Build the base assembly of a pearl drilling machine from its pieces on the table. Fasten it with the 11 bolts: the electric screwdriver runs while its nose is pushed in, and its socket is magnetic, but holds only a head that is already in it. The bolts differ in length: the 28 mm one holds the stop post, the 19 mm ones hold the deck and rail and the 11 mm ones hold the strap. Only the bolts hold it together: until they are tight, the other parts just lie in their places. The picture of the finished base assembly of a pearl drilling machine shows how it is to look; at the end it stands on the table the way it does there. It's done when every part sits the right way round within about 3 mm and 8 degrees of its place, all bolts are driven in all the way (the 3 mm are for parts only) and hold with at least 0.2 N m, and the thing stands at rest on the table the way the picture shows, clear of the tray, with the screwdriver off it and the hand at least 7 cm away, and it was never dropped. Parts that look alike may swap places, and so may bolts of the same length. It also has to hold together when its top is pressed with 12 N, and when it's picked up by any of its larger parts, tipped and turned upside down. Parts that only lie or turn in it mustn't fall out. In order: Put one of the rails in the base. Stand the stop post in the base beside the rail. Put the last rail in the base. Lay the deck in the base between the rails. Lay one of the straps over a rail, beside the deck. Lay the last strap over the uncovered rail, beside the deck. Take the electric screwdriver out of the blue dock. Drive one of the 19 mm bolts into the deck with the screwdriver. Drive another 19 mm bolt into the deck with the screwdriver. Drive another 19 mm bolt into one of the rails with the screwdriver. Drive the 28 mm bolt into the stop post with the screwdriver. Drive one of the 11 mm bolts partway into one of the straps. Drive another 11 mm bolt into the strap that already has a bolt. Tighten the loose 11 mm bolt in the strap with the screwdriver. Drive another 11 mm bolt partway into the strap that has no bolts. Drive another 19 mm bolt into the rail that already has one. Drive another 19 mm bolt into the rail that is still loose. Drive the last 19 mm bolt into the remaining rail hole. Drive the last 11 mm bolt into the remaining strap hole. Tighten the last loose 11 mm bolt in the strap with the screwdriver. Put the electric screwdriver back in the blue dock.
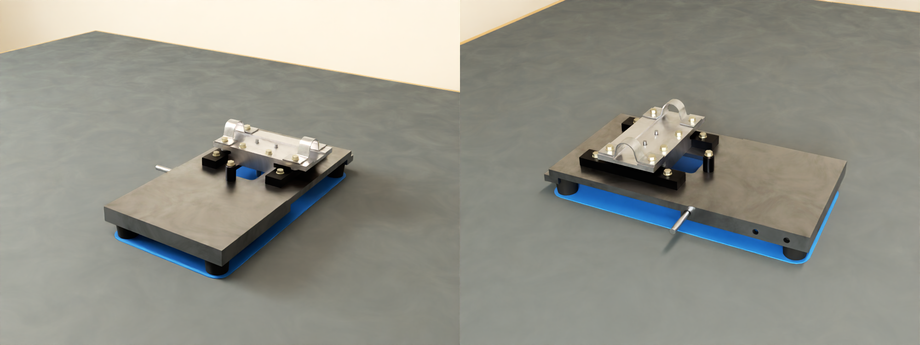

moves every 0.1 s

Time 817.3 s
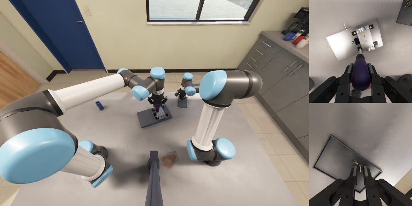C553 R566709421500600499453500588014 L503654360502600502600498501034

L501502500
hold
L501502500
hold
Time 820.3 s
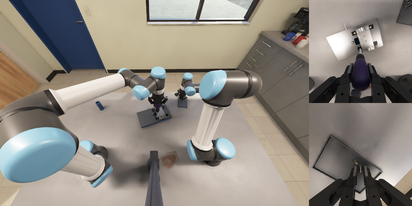C553 R566709421500600500453500588014 L503654361501600501600499501034

hold
L499500501
L499500501
L499501501
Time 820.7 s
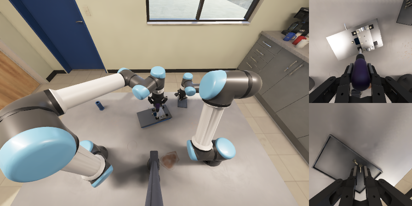C553 R566709421500600500453500588014 L503654361501600501600499501034

L499501500
L499500499
L499500499
L499501499
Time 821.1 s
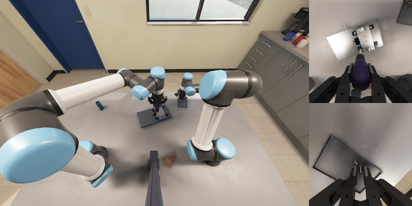C553 R566709421500600500453500588014 L503654361501600501600499501034

L500500498
hold
L501501499
L501501499
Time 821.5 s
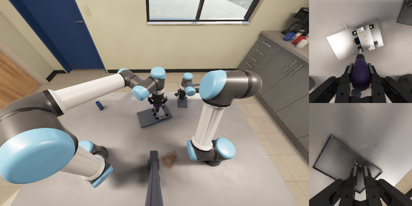C553 R566709421500600500453500588014 L503654360501600502600499501034

L501501499
L502501499
hold
L502500500
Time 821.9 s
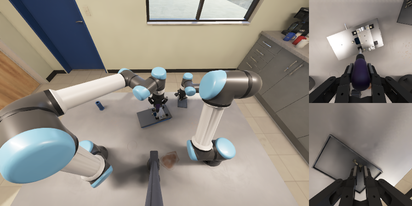C553 R566709421500600500453500588014 L504654360500600502600500501034

hold
L502501501
hold
L501501501
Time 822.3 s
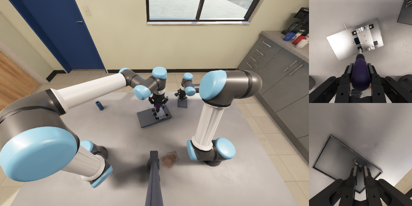C553 R566709421500600500453500588014 L504654360500600501600500501034

L501500501
L500501502
L500501502
hold
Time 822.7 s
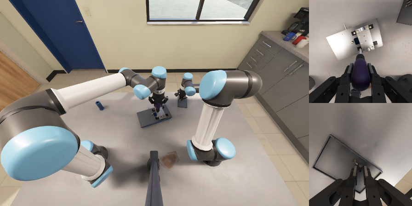C553 R566709421500600500453500588014 L504654361500600501600500501034

L499500501
hold
L498501501
hold
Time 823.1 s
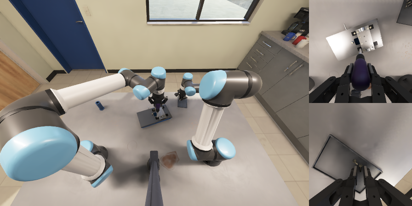C553 R566709421500600500453500588014 L504654361501600501600499501034

L498498501
L499499500
hold
L500500499
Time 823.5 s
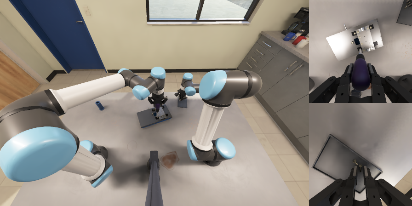C553 R566709421500600500453500588014 L503654361501600501600499501034

L501500499
L501500499
hold
hold
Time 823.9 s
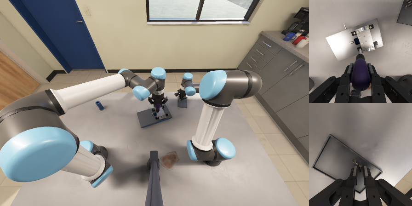C553 R566709421500600500453500588014 L504655361501600501600499501034

hold
hold
hold
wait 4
L500501500
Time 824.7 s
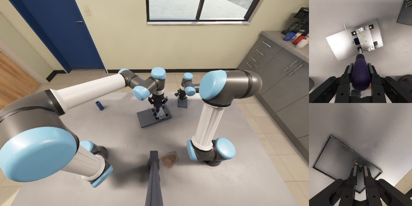C553 R566709421500600500453500588014 L504655361501600501600499501034

R500500500 L500504499
L499506499
L499506500
L500505500
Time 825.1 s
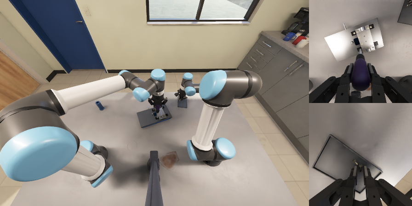C553 R566709421500600499453500588014 L504657361501600502600498501034

R500500500500500500486 L500504500
L500505500
L499505500
L499505499
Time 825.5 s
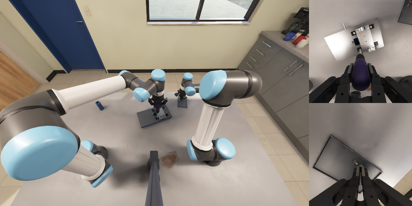C553 R566709421500600499453500588003 L504658361501600502600499501034

hold
hold
hold
hold
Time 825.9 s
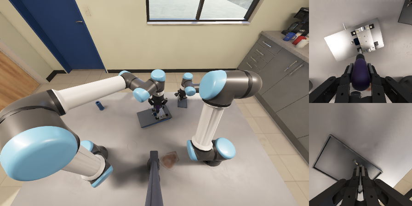C553 R566709421500600499453500588003 L504658361501600502600499501034

hold
L500505500
hold
hold
